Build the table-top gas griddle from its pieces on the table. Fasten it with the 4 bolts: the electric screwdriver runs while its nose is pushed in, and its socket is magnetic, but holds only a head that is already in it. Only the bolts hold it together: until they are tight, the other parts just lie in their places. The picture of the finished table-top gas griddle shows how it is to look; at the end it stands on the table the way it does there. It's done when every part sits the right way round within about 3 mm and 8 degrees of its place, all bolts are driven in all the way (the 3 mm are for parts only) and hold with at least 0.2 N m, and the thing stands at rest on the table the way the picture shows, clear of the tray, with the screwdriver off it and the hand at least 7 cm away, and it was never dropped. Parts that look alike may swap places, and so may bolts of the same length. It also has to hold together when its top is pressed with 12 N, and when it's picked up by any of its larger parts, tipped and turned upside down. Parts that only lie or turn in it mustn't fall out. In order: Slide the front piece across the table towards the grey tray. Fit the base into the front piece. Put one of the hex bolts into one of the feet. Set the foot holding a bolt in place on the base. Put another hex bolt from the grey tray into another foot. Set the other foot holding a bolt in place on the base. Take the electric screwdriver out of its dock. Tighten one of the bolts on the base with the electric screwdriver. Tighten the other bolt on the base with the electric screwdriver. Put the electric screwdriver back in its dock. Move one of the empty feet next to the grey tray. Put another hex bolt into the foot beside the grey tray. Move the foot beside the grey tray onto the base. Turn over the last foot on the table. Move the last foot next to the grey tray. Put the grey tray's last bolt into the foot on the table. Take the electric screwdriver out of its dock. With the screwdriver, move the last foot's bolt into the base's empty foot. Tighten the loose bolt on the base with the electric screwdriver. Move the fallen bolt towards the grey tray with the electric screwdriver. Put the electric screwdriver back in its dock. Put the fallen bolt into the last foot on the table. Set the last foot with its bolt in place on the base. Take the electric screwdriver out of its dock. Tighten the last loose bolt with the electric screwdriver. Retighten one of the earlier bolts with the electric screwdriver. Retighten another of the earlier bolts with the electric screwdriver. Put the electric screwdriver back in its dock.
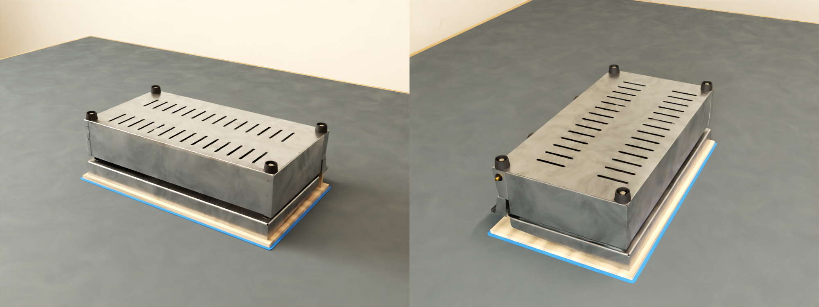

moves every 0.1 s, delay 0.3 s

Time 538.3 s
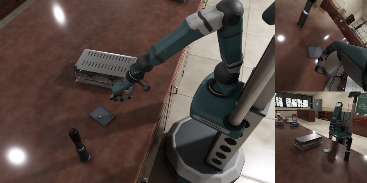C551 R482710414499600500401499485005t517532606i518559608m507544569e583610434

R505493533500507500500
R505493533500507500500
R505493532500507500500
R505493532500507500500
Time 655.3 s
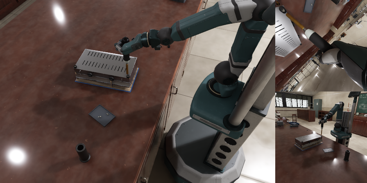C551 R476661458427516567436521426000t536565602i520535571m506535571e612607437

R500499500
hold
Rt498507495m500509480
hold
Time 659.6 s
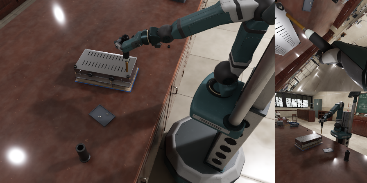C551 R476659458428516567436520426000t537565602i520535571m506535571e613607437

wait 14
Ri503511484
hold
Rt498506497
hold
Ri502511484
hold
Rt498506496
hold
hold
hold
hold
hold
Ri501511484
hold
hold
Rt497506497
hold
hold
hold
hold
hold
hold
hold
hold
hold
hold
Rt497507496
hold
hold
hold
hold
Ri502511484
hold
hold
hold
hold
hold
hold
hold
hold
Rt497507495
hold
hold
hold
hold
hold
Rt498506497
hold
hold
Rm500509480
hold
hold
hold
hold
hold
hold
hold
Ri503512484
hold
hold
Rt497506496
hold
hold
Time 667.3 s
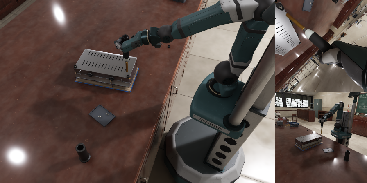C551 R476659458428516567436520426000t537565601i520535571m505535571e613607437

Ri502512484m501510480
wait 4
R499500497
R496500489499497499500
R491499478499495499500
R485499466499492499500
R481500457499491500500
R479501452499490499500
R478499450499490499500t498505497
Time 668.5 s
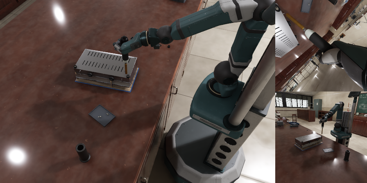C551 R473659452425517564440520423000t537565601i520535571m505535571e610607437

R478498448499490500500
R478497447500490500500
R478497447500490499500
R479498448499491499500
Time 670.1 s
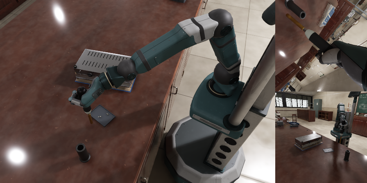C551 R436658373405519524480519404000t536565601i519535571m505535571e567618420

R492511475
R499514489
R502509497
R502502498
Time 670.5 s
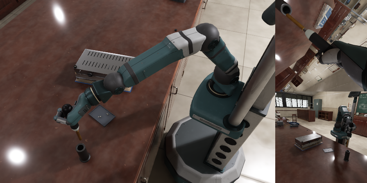C551 R428660355404520518486519403000t536565601i519535571m505535571e558625413

hold
Rt498506497
Ri503512484
hold
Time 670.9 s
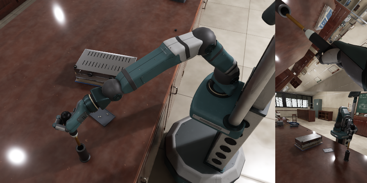C551 R428664354403519517487519403000t536565601i519535571m505535571e558626413

hold
hold
hold
hold
hold
hold
hold
Ri502512485
hold
Rm500510481
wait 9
Rm501510481
hold
hold
hold
Rt497505497i501512484
hold
hold
hold
hold
hold
Ri502512484
R500504499
R500510498499500499500
R500518499
R500523500500500499500
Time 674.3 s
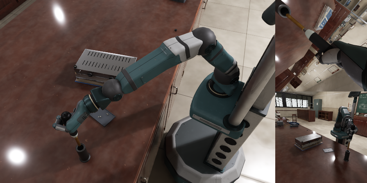C551 R428664354403519517487519403000t536565602i519535571m506535571e558626412

R500526500
R500526499
R501525499
R501524499
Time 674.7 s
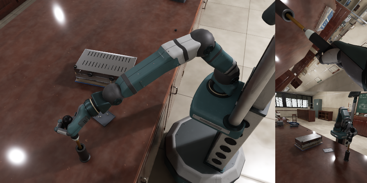C551 R427672353404520517487519403000t536565602i519535571m506535571e556628411

R501522499i503511484
R501518499
R501510499
R501503500
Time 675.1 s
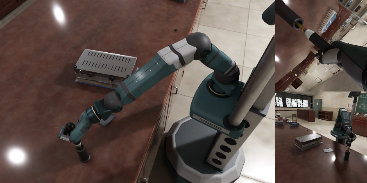C551 R427682353403520517487519403000t536565602i519535571m506535571e553631410

hold
hold
hold
hold
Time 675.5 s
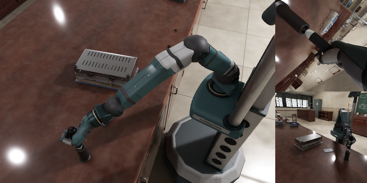C551 R427686353403520517487519403000t536565602i520535571m506535571e552632410

R501500500
R501502500
R501504500i502512484
R501505500
R501504500t498506497
R501504500
R502504500
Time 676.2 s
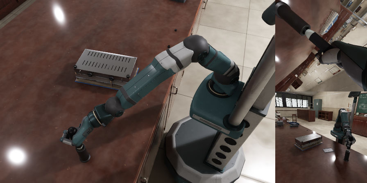C551 R427688353403520517487519403000t536565602i520535571m506535571e552632409

R501504500
R501504499
R501504499
R501505499
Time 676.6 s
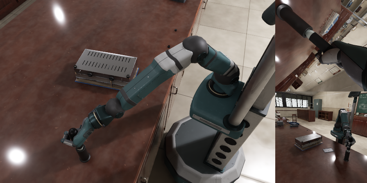C551 R428690353403520517487519403000t537565602i520535571m506535571e552632409

R500499500
hold
hold
R501499501
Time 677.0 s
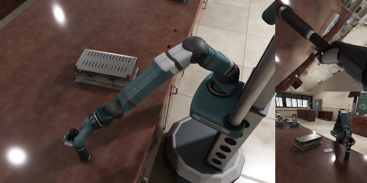C551 R428691353403520517487519403000t537565602i520535571m505535571e551633409

hold
hold
R500500501499500500500t498500500i500503496m500501497
Rt499494506i500500506m500502500
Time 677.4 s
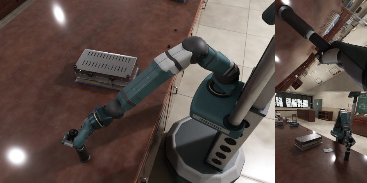C551 R428691353403520517487520403000t537565602i520535571m505535571e552633409

Rt496479518i501507533m500505518
Rt492453522i503536552m499531545
Rt482439514i504562544m499561548
Rt483450503i501560517
Rt488470496i499535499m500539507
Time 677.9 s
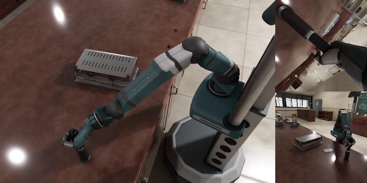C551 R428691353403520517487519403000t536549616i520536594m505538584e551633409

Rt494486497i498514497m500518500
Ri499505498
hold
R503500499
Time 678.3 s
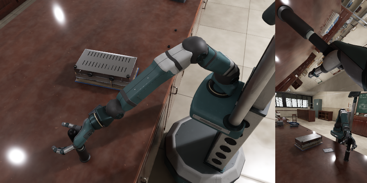C551 R428691353403520517487519403095t517492624i522603625m504600626e551633409

R511500498500499500500m500501500
R520500496500498500500
R527499495500497500500
R531499495500497500500
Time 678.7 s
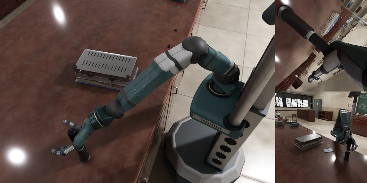C551 R428691353403520517487519403096t515488623i521602626m504606625e553632409

R533500495500497500500
R533500495500497500500
R533500494500496500500
R531500495500497499500
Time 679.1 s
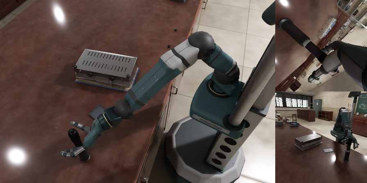C551 R442691351403520512491519402096t515488623i521601626m504606625e559626410

R524500496500497499500
R516500497
R508500498500499500500
hold
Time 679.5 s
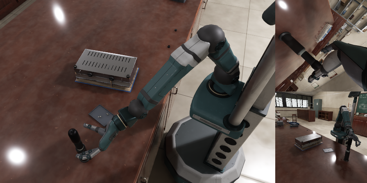C551 R453691348402520508496519402096t515488623i521601626m504606625e566621412

hold
hold
hold
hold
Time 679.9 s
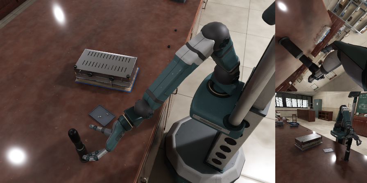C551 R456691348402520507497519402096t515488623i521601626m504606625e567620412

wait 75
Ri499504499m500492500
Ri497504498m500465493
Ri496504498m501444471
Ri496502499m502452456
Rm502476463
hold
Rm500498493
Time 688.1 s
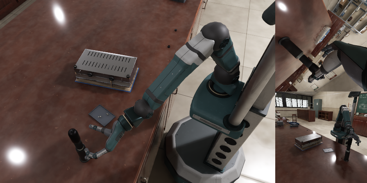C551 R456691348402520507497519402076t515488623i517606624m505550597e567620412

Rm500499494
hold
hold
hold
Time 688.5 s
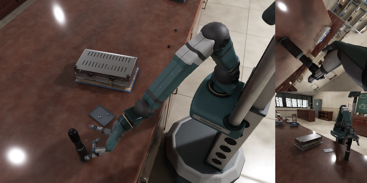C551 R456691348402520507497519402072t515488623i516606624m506544578e567620412

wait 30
R500500501t500502501i500498501
R503500508499501499500t500511502i500488502
R507500518497503496500t500512501
R512499531495506494500t500513501i500487498
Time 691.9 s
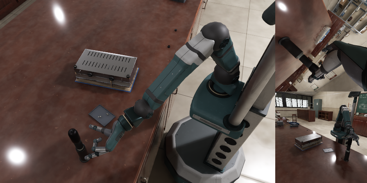C551 R456691348402520507497519402070t515489623i516604624m506543574e567620412

R515499542494508491500t500508500i500489491
R517500548493510490500i500487483
R518501552493511490500t500500497i501489485
R518502552492512490500t500505493i501490492
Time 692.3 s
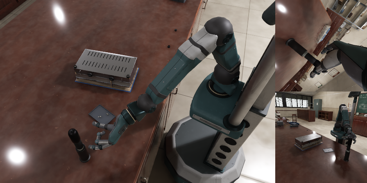C551 R461691359405529513491513401046t515504626i516587622m506543574e573616418

R517501551492512490500t500510485i501490498
R517500552492513490500t500511484i500495500
R517500554492514490500t501509489i501496500
R518500555491515491500t501509495i500498500
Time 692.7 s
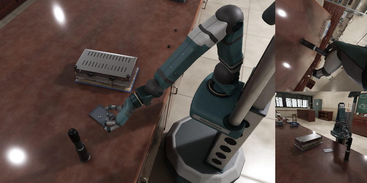C551 R469692380413543523477504403032t516510618i517572608m506543574e583611427

R519501555491516491500t501509499i500499500
R518501554491516491500t500504498i501493497m500500499
R516501553492516492500t500509497i502486494m500500497
R514501551492517493500t501515494i503482491
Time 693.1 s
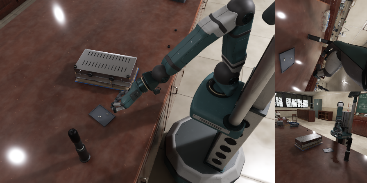C551 R478693404427559534455496411017t517524607i517568608m506543574e594608434

R514500551491517493500t500496501i499506503m500500499
R515500550491518494500t501495503m500500502
R516502549492517494500t500494503i498512505
R516503549492518494500m500500502
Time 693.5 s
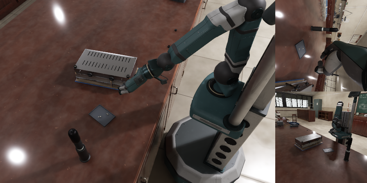C551 R484694421440569540438491422002t517533603i519555603m506543571e603607437

R517505548492518495500
R519506546492518496500
R521508545492518496500
R521509545492518496500
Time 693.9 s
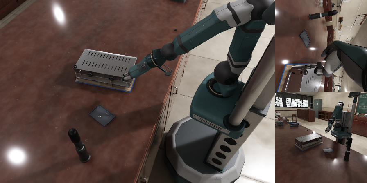C551 R493696442458579544418487444014t517527606i517567608m506543574e610607438

R522511544492518497500
R523511543493519497500
R524511542493519498500
R523511542493519498500
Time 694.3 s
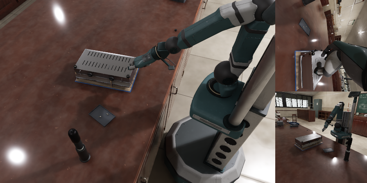C551 R501700457471586543408486464014t517527606i517567608m506543574e614608436

R522512541493519498500
R522513541493519498500
R523513541493519499500
R523512540494519500500
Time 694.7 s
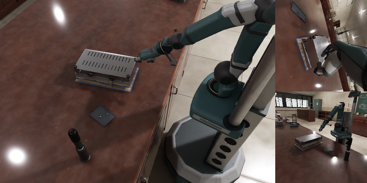C551 R512705474485591538401487494014t517527606i517567608m506543574e615608434

R523512540494519500500
R523513540494519500500
R523513540494519500500
R524513539494519500500
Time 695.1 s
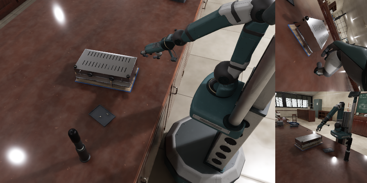C551 R520710487494595532403487518014t517527606i517567608m506543574e611607434

R524512539494519500500
R525513539494519501500
R525513540494519501500
R525513539494519502500
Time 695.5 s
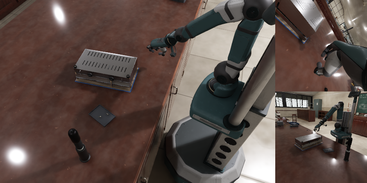C551 R530716503501598522413490547014t517527606i517567608m506543574e606607437

R525513538494519502500
R525513539494519502500
R526513540494519502500
R527513541495518502500
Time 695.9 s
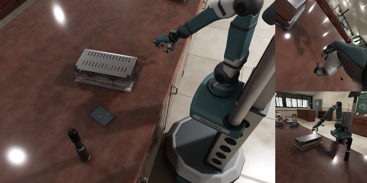C551 R539722517503599512429494570014t517527606i517567608m506543574e600608444

R528512541495518502500
R524511535496515502500
R519508527497512502500
R513505516499507501500
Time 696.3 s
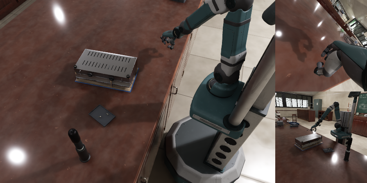C551 R549727532501600502449499586014t517527606i517567608m506543574e595609455

hold
hold
R501500501500500500500
hold
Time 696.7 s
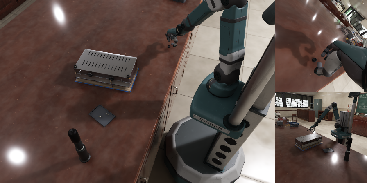C551 R553729537500600501456499590014t517527606i517567608m506543574e594611460

hold
hold
hold
hold
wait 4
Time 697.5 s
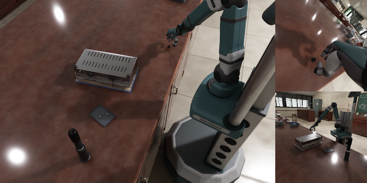C551 R553729538500600500456500590014t517527606i517567608m506543574e594611460

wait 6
R499502500
R494507498500499500500
R491511497500498500500
R493512497500498500500
R496512499
R498511500
R498509500
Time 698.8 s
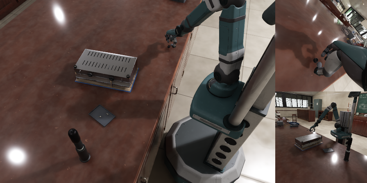C551 R551732537500600500455500589014t517527606i517567608m506543574e592612463

hold
hold
R500501500
hold
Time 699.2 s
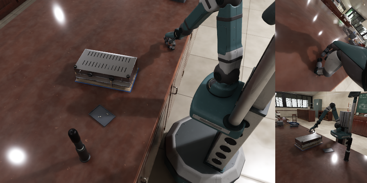C551 R550736537500600500454499589014t517527606i517567607m506543574e591613465

hold
Rt500499500
Ri499501501
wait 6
Rt500505500i500496501
hold
Ri501495500
Rt501502500i501495500
Rt501502500i501495500
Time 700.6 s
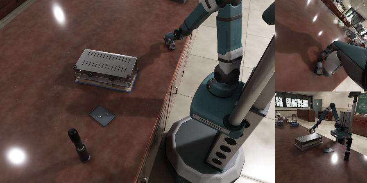C551 R549736537499600501454499589010t517529606i517565608m506543574e591613465

Rt500502500i500495500
R500500500t500503500i500495500
Rt500499500i500499500
Rt500501499i500499499m500501498
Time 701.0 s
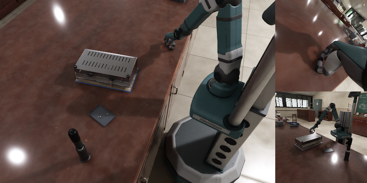C551 R550736537499600501454499589004t517532607i518559608m506543574e591613465

Rm500500497
Rt500503499i500497499m500500497
Rm500500497
hold
R501498499t500501499
R501496499
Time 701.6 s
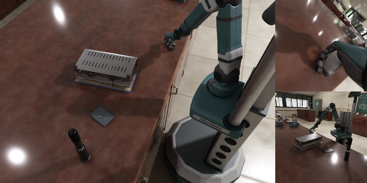C551 R550736537499600500454499589004t517532607i518559608m506543570e591613465

R500494500
R499493501
R499490501
R498488498500499500500
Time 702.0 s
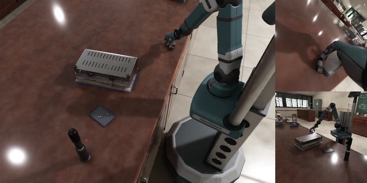C551 R550735536500600500454499589004t518532606i518559608m506544569e592613464

R495488493500498500500
R491491486500496500500m500500501
R486496479499494500500
R481500473499492500500
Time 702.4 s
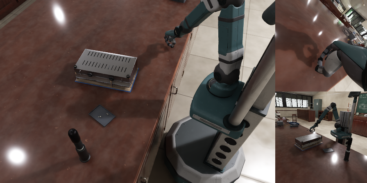C551 R549730536500600501453499588004t518532606i518559608m506544569e593611460

R478501470500491500500
R476500467500490500500
R474499466500490500500
R473500465499489500500
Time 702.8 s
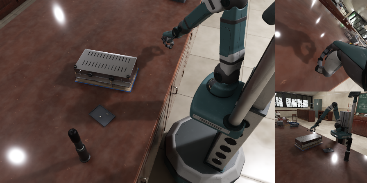C551 R543729527500600500446500584004t518532606i518559608m506543570e593610456

R474500464499489500500
R475500463500489501500
R475499463500489501500
R476500462499489500500
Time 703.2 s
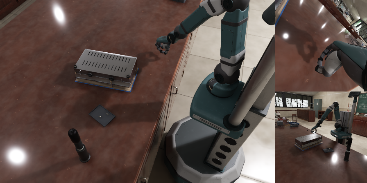C551 R532729512501600500432500573004t518532606i518559608m506543570e593609451

R478500461499489500500
R479500461500488500500
R481500461500488501500
R483501460499489500500
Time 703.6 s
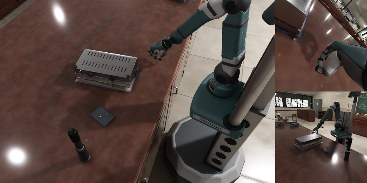C551 R524729497500600500421500562004t518532606i518559608m506543570e593609447

R484501459499489500500
R484501458499488500500
R485501457500488501500
R486501457500488501500
